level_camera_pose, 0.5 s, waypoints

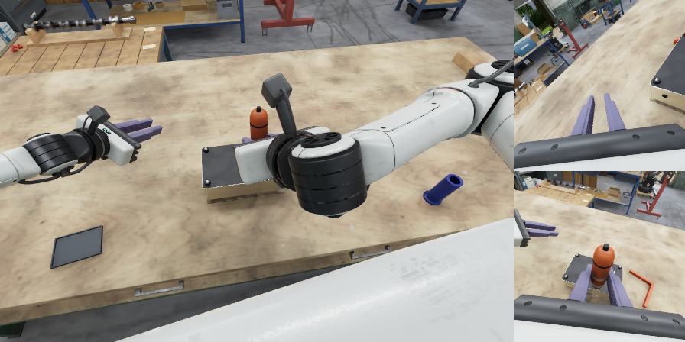R 1 338 311, -25 63 74, 95 0 32, 32. L -288 450 468, 29 51 81, 81 32 -49, 22. Base. Head -16 55. Camera 1357, 0 82 58, 100 0 0
R500584328475563574595500532032 L428612367529551581581532451022 B500500500 E500500

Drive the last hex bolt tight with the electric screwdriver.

R517590341493560580600500508000
